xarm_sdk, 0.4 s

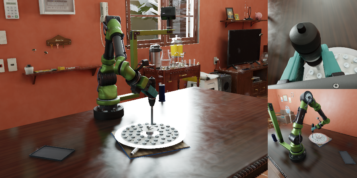R 329 31 939, -6 78 -63, 100 7 0, 36. Camera 1256 -786 1228, -77 60 -21, 62 79 -3
arm.set_servo_cartesian([329.0, 30.8, 939.0, 179.8, -51.2, 94.5])
arm.set_gripper_position(329)

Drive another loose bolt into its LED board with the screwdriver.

arm.set_servo_cartesian([324.9, 27.3, 938.9, 179.5, -51.7, 94.6])
arm.set_gripper_position(240)
